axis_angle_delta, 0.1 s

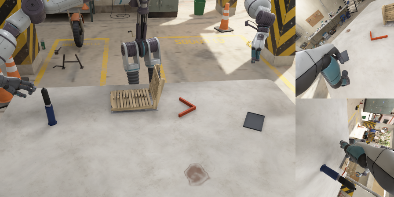R 274 -822 149, 67 59 -45, -73 65 -23, 0, tips 83 118 98, 33 101 130, 7 105 137. L 603 418 234, 0 0 -100, -71 70 0, 16, tips 24 -33 133, 26 -84 135, 9 -55 93. Base. Camera 1711 -815 966, -75 37 -54, 44 90 0

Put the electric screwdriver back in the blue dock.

right position: -2.0 -0.5 0.1; rotation: -0.45 0.42 0.79 0.2; thumb: 0.0 0.0 0.0; index: 0.0 0.0 0.0; middle: 0.0 0.0 0.0
left position: 0.0 0.0 0.0; rotation: 0.59 0.80 -0.03 0.1; gripper: 1.6; thumb: 0.0 0.0 0.0; index: 0.0 0.0 0.0; middle: 0.0 0.0 0.0
base: 0.0 0.0 0.0
